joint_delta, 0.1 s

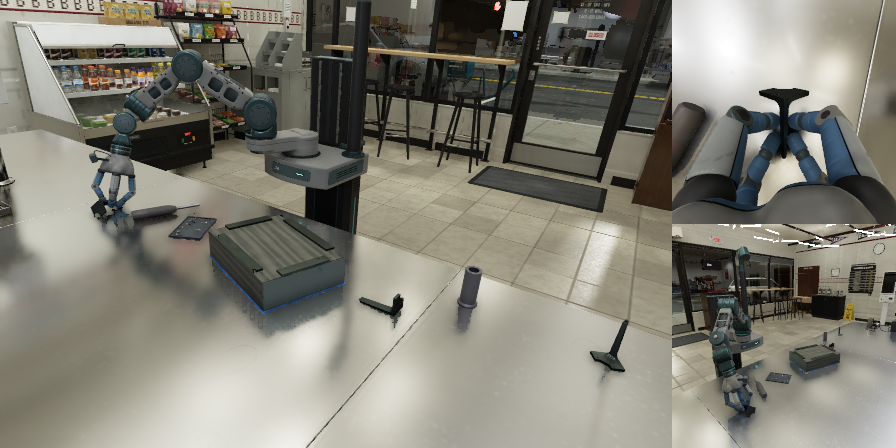R joints 17 31 50 88 -21 28 89, 630 -335 786, 36 7 -93, -51 -82 -26, 20, tips 0 -20 157, 21 0 156, 0 19 156, -19 0 156. Torso joints 564. Base. Camera 1328 1029 1358, -76 -51 -41, -57 82 5

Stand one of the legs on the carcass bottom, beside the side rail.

R500500499501500500500480t500514493i480500490m500480490r519500490 B500500500
